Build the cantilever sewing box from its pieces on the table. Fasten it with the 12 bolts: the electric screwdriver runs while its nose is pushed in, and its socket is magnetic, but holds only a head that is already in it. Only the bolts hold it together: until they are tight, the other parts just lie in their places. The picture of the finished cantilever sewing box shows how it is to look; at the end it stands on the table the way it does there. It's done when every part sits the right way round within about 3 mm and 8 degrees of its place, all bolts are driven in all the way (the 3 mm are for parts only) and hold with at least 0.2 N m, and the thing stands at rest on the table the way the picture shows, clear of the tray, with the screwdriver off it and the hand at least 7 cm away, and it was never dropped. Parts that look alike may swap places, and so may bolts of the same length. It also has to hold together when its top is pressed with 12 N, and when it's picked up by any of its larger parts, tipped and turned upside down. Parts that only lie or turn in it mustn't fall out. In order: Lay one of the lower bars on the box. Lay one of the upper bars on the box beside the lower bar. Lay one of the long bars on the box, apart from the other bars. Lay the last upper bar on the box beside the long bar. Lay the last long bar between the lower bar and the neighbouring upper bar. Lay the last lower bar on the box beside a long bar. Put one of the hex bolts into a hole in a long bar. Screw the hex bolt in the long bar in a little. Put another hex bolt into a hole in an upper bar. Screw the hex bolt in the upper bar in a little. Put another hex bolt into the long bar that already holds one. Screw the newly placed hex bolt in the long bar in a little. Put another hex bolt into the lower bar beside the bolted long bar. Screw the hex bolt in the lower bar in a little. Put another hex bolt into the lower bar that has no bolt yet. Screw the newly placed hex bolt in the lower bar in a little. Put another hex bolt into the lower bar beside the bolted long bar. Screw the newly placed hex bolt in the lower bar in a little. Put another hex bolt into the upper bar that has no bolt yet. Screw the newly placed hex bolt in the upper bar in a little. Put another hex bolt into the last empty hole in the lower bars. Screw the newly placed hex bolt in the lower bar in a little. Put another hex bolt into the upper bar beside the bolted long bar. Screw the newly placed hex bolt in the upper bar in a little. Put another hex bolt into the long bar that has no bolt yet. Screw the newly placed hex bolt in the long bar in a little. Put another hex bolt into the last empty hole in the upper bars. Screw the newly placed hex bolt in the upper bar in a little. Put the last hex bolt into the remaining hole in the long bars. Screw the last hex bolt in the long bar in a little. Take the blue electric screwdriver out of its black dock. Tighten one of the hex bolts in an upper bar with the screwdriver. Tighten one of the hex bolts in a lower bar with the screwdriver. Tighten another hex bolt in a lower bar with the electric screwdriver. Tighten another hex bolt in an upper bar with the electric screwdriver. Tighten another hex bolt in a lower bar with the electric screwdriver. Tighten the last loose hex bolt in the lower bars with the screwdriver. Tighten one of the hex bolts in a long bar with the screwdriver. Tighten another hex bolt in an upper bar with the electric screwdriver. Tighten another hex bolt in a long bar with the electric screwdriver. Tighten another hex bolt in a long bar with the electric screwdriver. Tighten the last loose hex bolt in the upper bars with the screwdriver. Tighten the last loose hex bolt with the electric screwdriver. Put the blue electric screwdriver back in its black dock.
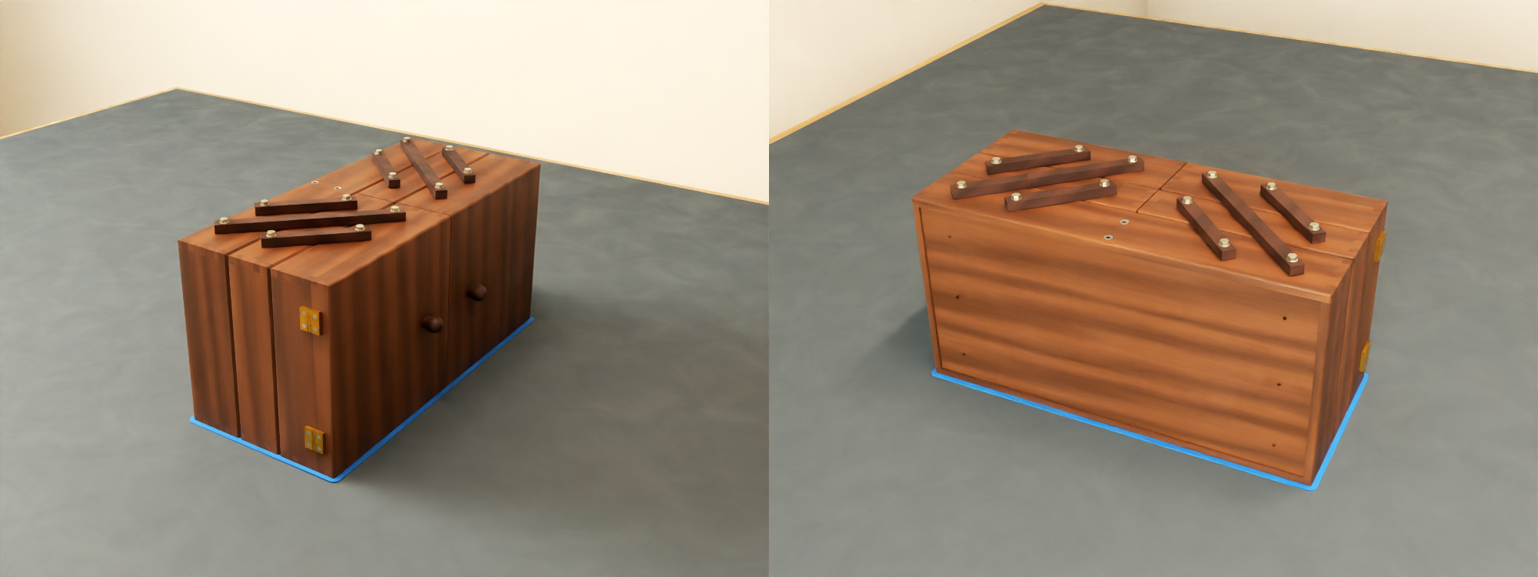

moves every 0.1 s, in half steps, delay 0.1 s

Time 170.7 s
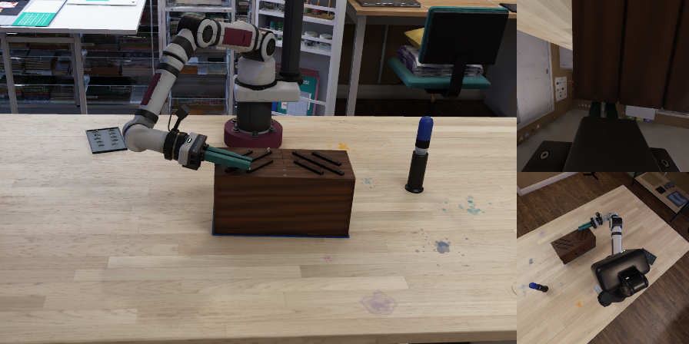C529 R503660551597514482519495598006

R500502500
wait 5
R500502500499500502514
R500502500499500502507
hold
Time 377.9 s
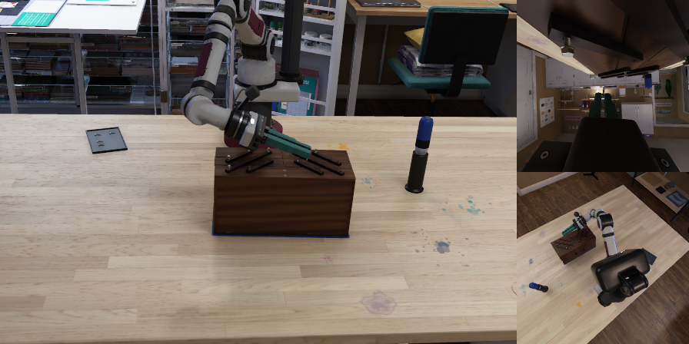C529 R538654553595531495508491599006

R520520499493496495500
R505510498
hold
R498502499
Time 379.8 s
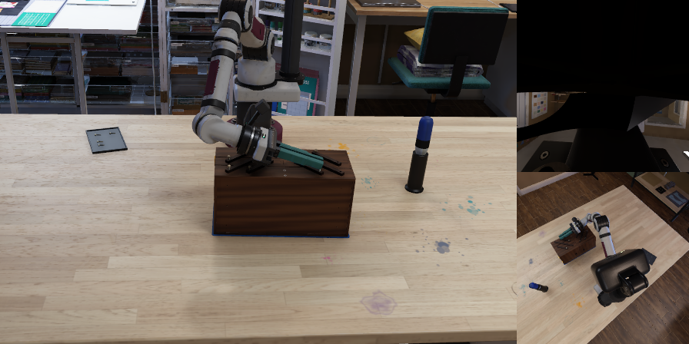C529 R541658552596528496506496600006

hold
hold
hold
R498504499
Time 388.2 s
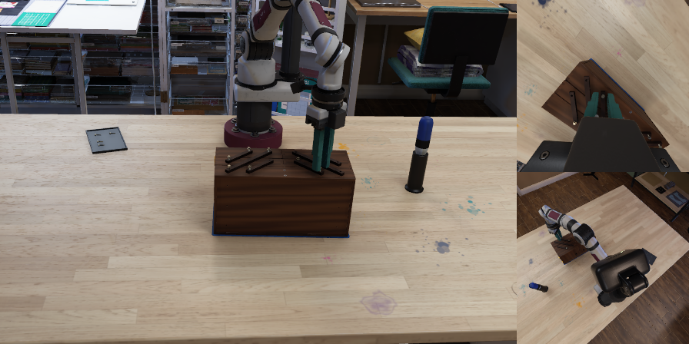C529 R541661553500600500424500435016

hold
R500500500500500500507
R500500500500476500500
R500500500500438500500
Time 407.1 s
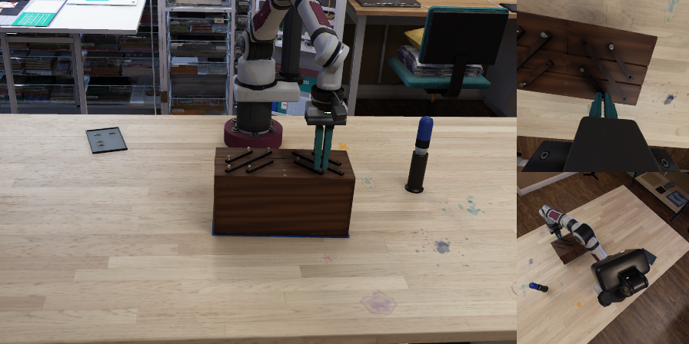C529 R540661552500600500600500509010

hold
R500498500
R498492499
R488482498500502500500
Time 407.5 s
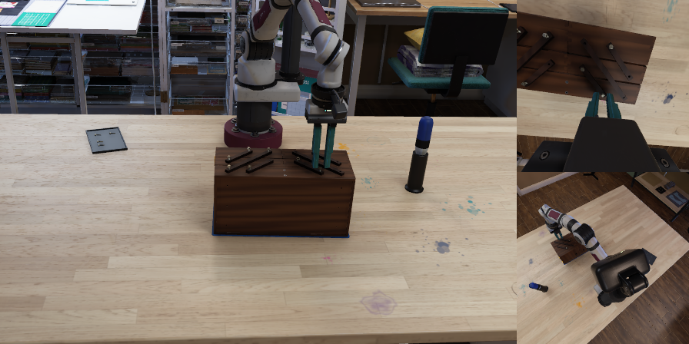C529 R540660552500600500600500509013

R472472494502504501500
R450466491502508501503
R428466487501512503500
R409474487501516503500
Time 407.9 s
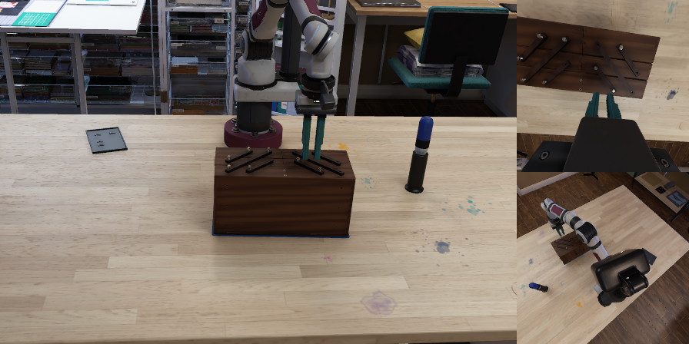C529 R530653550500600501600500504016

R398484489501518503496
R391494495501518503500
R387500502501518503500
R388506509503518503500
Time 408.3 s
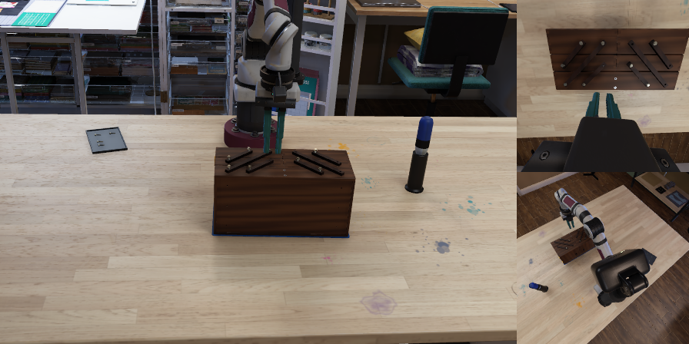C529 R507651549499600501600501491012

R393510515503518503500
R395512520504518501500
R395510526502518501500
R394512528501518503503
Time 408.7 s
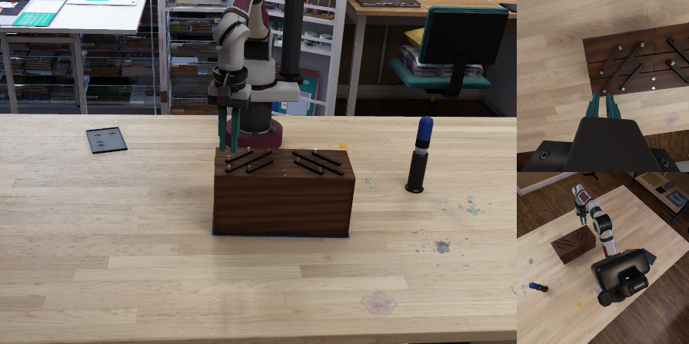C529 R485653553500600504597501477012

R399512528503520503500
R401514533503520503500
R401516539503518503496
R403518546502518501500
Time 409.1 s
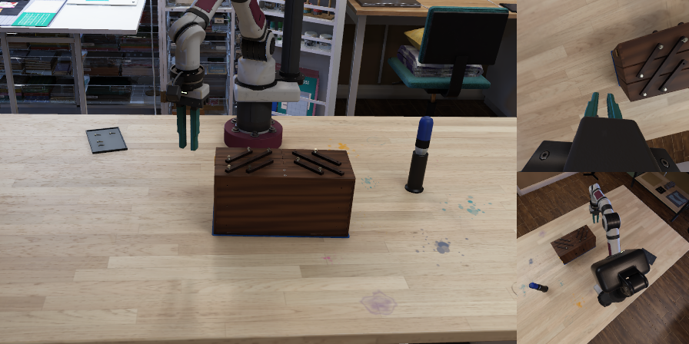C529 R463656560500600505593502464013

R406520554502518501500
R408520561504518501500
R409522565504518501500
R414524569504520501500
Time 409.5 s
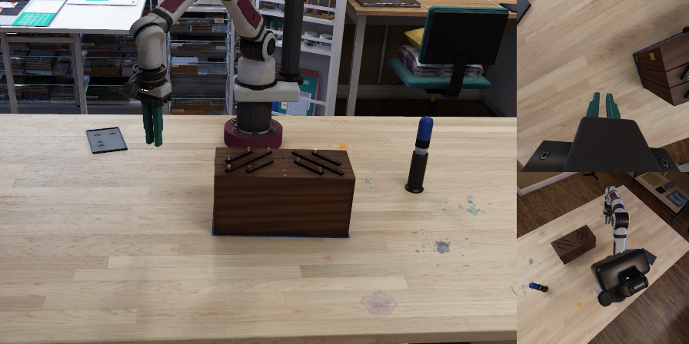C529 R444660572502600506588502452011

R419522573502520501500
R424522577502518501503
R427524578504518501500
R431526581504520499500
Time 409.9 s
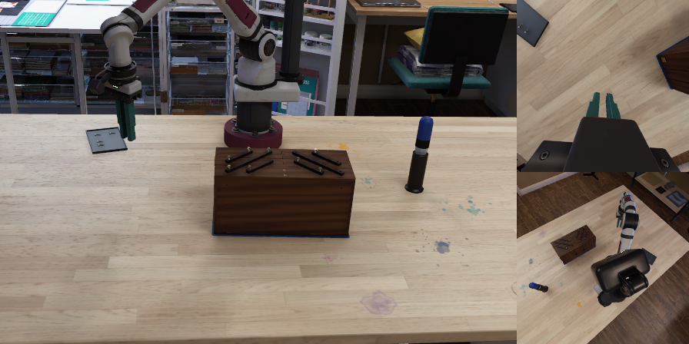C529 R427665588503600507580502440014

R436526585503520499496
R441524587502520501500
R447526589502518501500
R451528591504518499500
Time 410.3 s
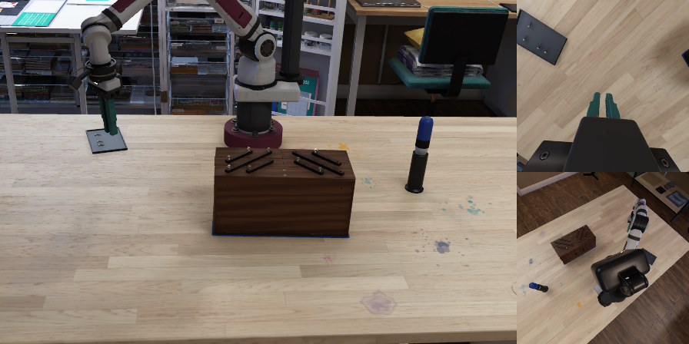C529 R416669604505600507571501430010

R455530596504520499500
R461532598503520499500
R467532599503520499500
R473532599503520499500
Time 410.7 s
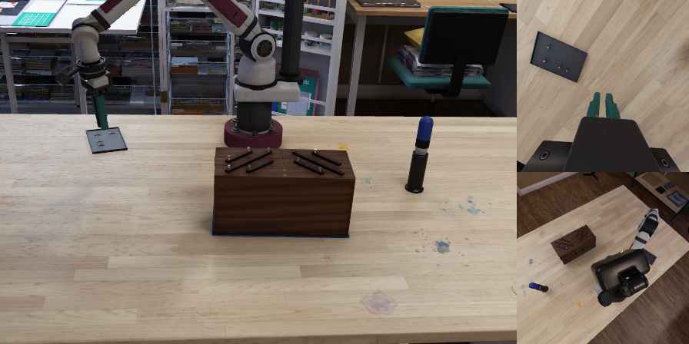C529 R406676627509599507559501419010

R477532600503518499500
R483536602503518499500
R491540603503520499500
R498540601503520499500
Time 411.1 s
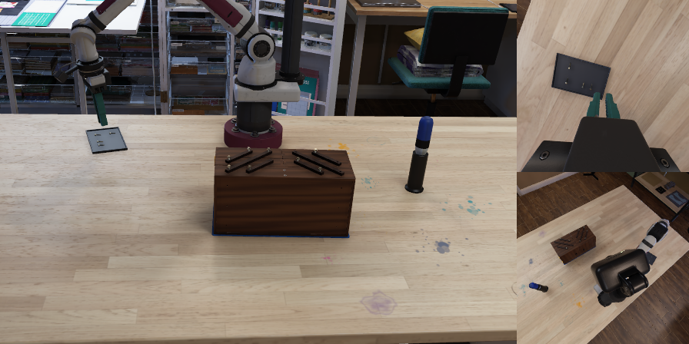C529 R402683646511599507549500413010

R499542597503520499500
R501540585502516501500
R505536570502514501500
R506528549503510499500
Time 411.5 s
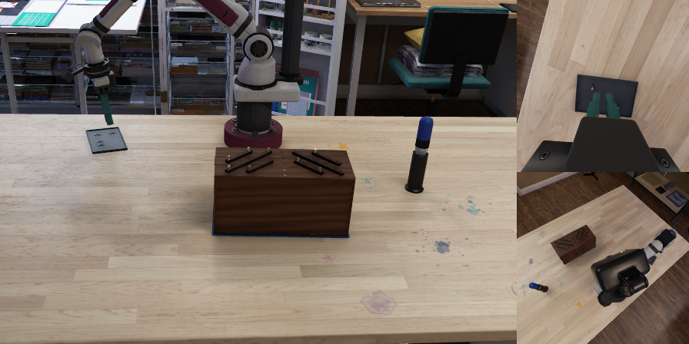C529 R402692667513599505536500407010

R505520527
R502510511500502500500
R501504504
hold
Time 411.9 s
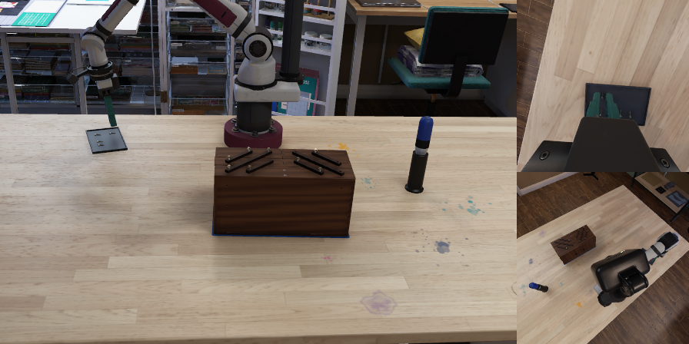C529 R403695671513599504533500406010

hold
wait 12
R498502499
R494506498500498500500
R491512497500496500500
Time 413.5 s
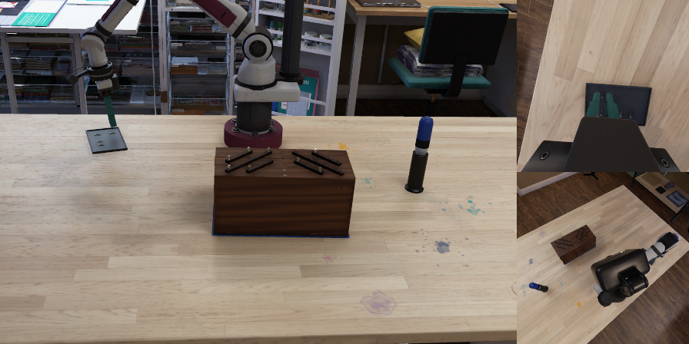C529 R402695670513599505534500406010

R485518495502496501500
R483522494502496501500
R487522495
R494520498499498502500
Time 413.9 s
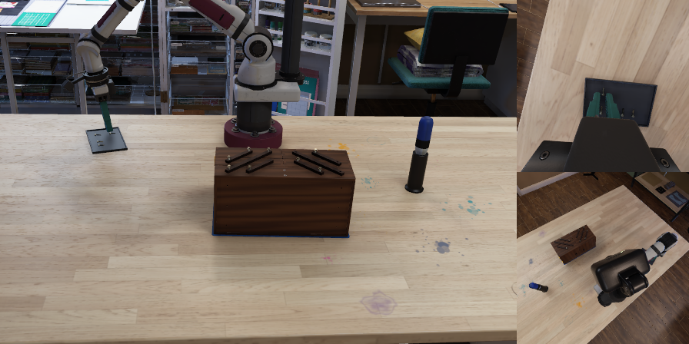C529 R399700669513599506536501407010

R498514499
R500510500
R500506500
hold
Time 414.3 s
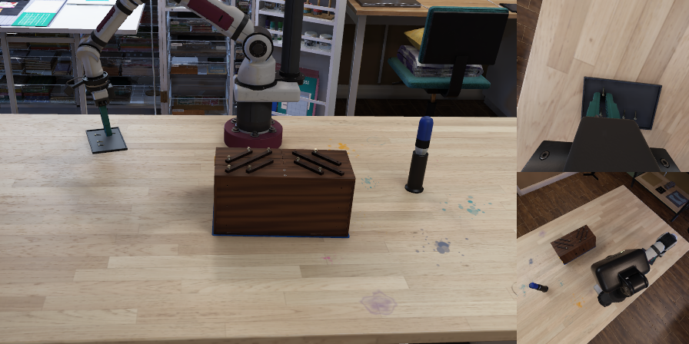C529 R399702669513599506537501407010

R500502500500500500490
hold
hold
hold
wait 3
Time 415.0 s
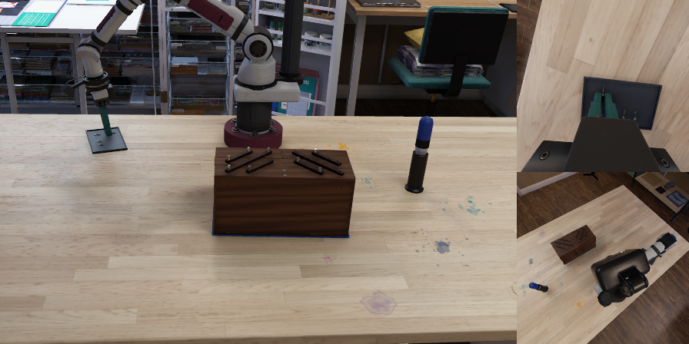C529 R399702669513599506537501407006

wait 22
R500498500
R500494500
R500486500
R501480496498498499500
R503474486497494497500
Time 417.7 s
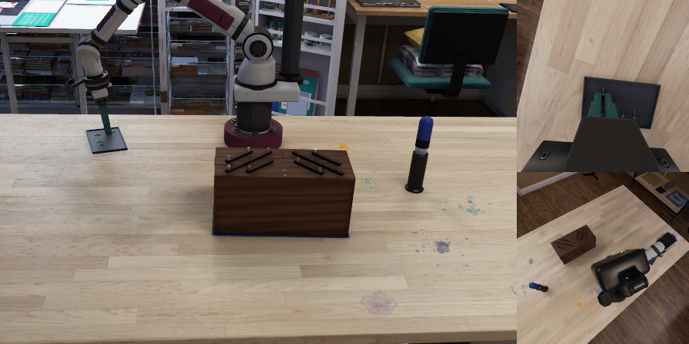C529 R399701669513599506537501407006

R509468469496486494500
R520464450491478490500
R529462432485470488500
R537462414482462485500
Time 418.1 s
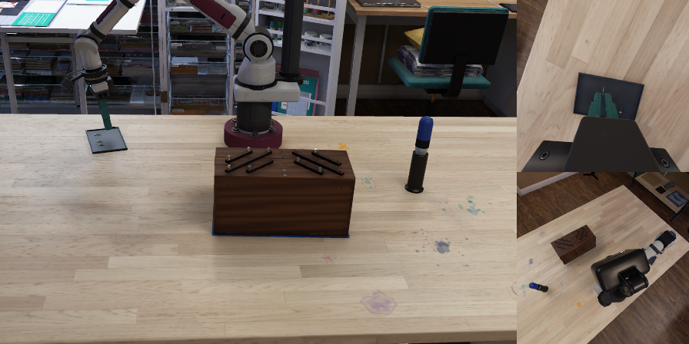C529 R402693661516599503548495412006

R544460405481456483500
R548460400476456483500
R550458401474456482500
R553456404474456482500
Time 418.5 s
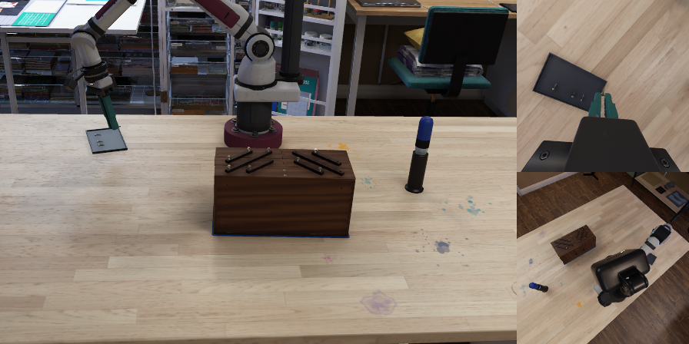C529 R411685641527596496571477433006

R556454408474458484500
R559454411472458484500
R563452414472458484500
R566450417472458484500
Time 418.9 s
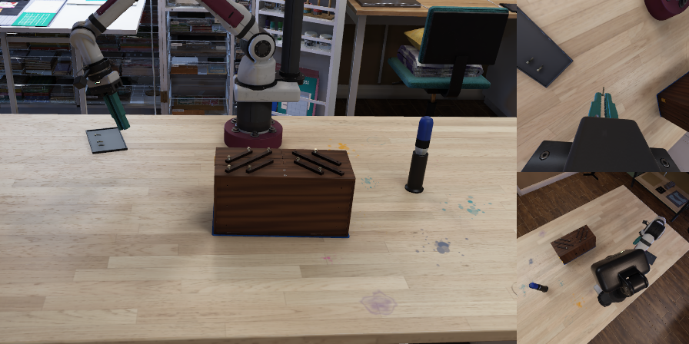C529 R422676624538592491583462460006

R569450421470458483500
R571452419467458484500
R575456421467460484500
R579458422466460483500
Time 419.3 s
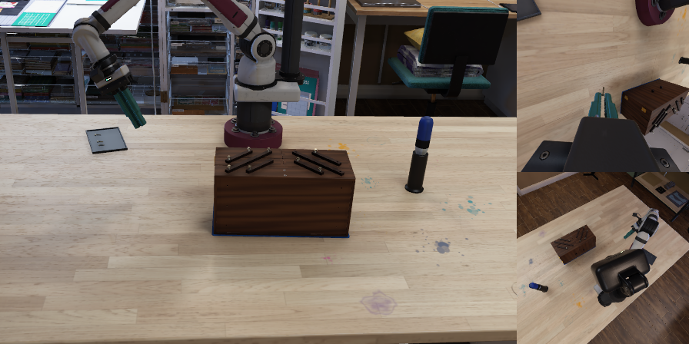C529 R438665605552584486585447500006

R584458426464460483500
R588460432464460483500
R593460436462460482500
R593464436460462481500
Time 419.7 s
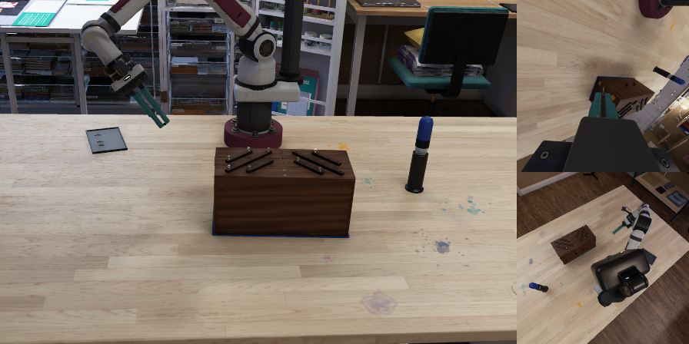C529 R456656590566574484573443538006

R594468438458462481500
R596474441455462482500
R597480443454464481500
R598488446454466479500
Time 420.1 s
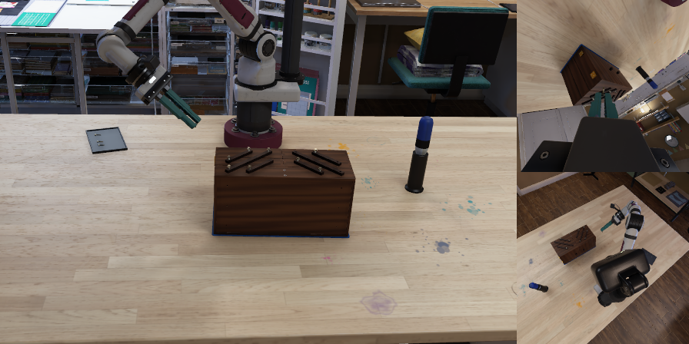C529 R474650578577562485554450568006

R604496448452466479500
R606506453450468478500
R601514460450472478500
R594522470455476478500
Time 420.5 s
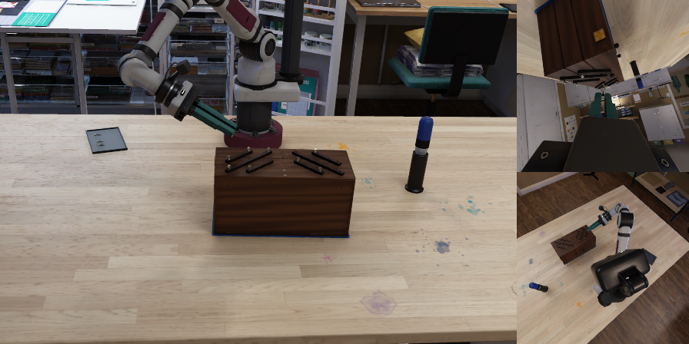C529 R499650567590543489523476594006

R578528479462482482500
R554530485473488486500
R531526492484494492500
R512518496492498497500
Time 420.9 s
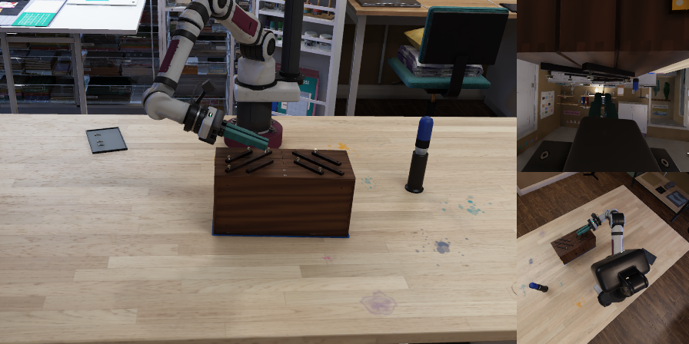C529 R513655563595529492509497600006

R503510499
hold
R500502500
hold
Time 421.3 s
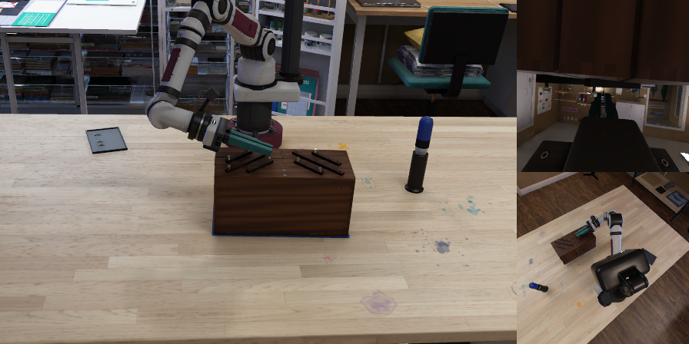C529 R514657563596528492509499600006

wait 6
R501500498
R501502498
hold
R500504500
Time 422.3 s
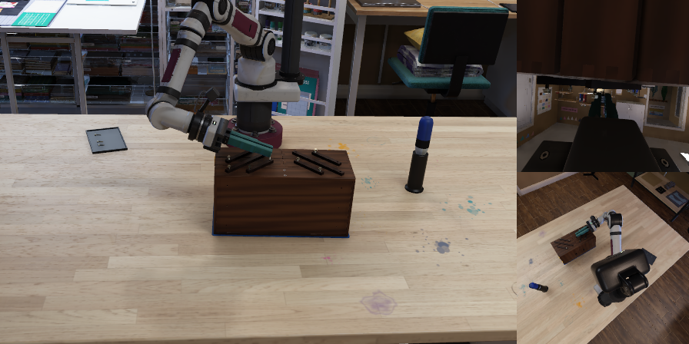C529 R514657562596528492509499600006

R500506500
R500506500
hold
hold
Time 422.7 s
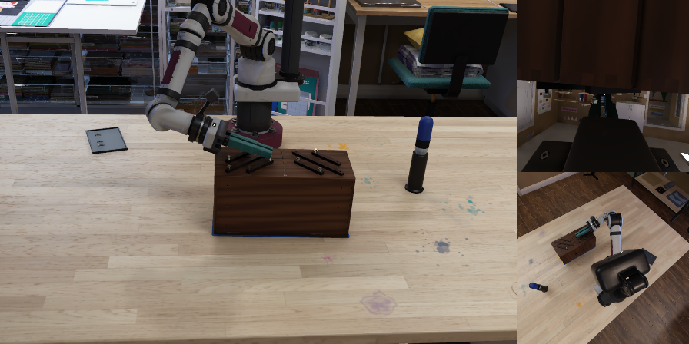C529 R514658562596528492509499600006

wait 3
R500504500
R500506500
R500506500
hold
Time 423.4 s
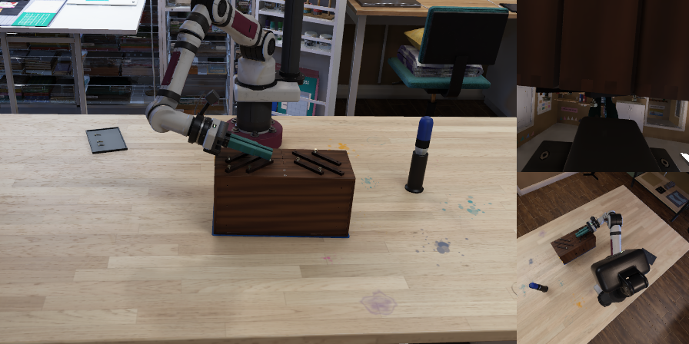C529 R514659562596528492509499600006

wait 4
R498502499
R497506501
hold
hold
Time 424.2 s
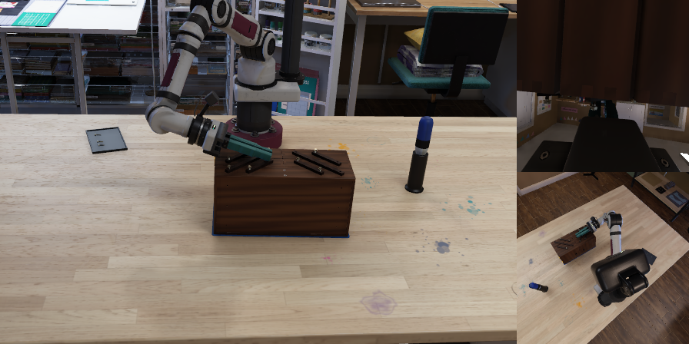C529 R514660562596528492509499600006

hold
hold
hold
R500500500500500500514
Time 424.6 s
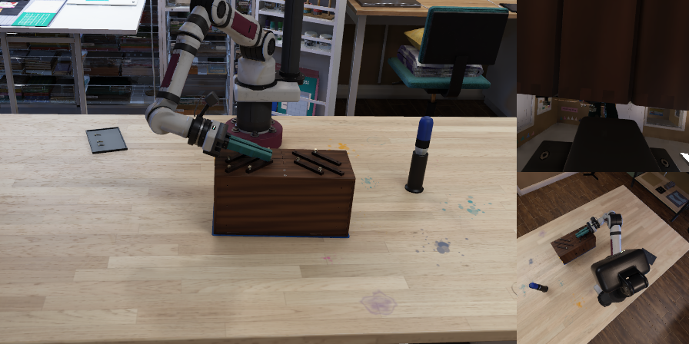C529 R514660562596528492509499600006

R500500500500500500507
hold
hold
hold
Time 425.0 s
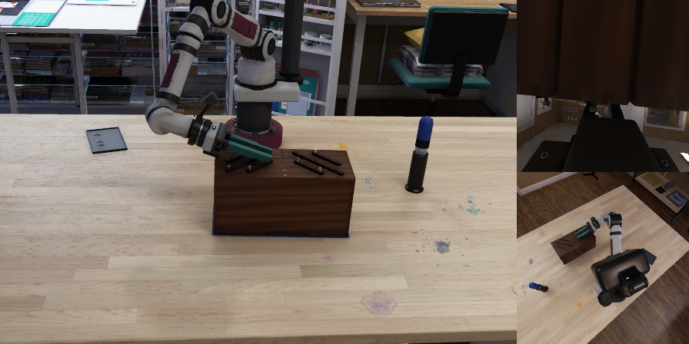C529 R514660562596528492509499600013

R500498500
R500496500497498501500
R500492500494494504500
R500490500490488509503
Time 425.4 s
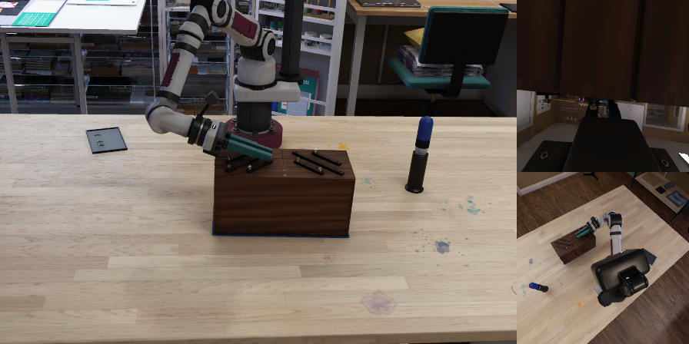C529 R514659563595529493507501600013

R499490502483478517500
R501494504477468524500
R501496504471462528500
R499498502468458529500
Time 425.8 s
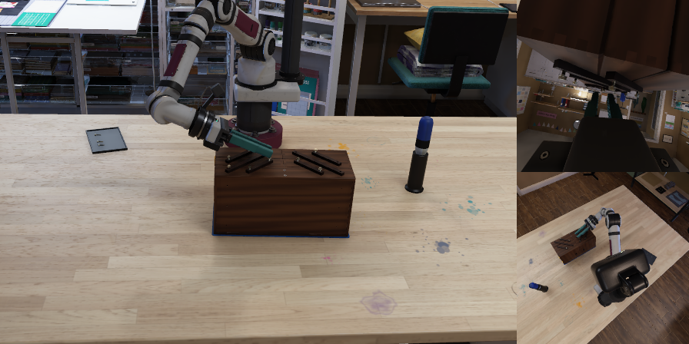C529 R514658563590544507485516597016

R499498502466456530500
R500500500466454528500
R498500499466452528500
R500502500467452526500
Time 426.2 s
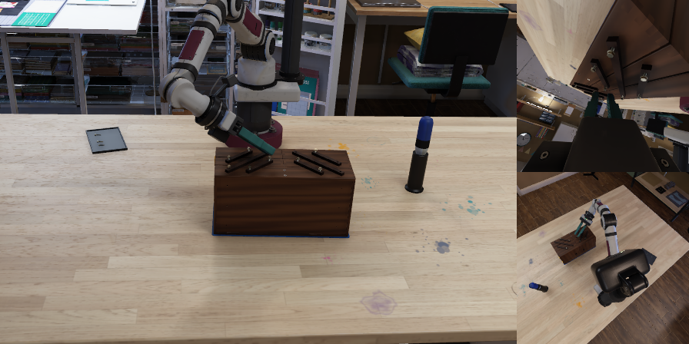C529 R514657563573565521448532579016

R500502500466452524500
R500502500468452525500
R500502500468450525500
R500502500469450523500
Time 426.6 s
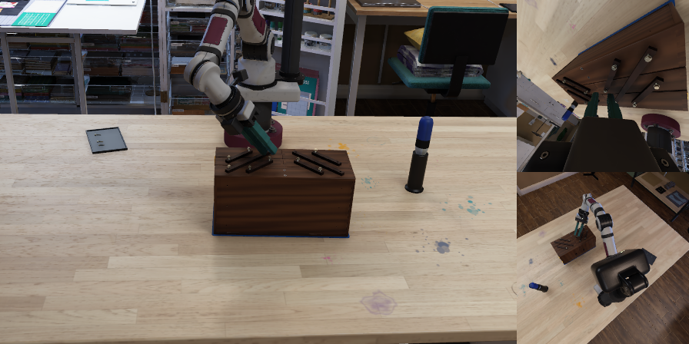C529 R514658563551582526419536546016

R500504500469448523500
R500504500470448523500
R500502500471448522500
R498504499471448522500
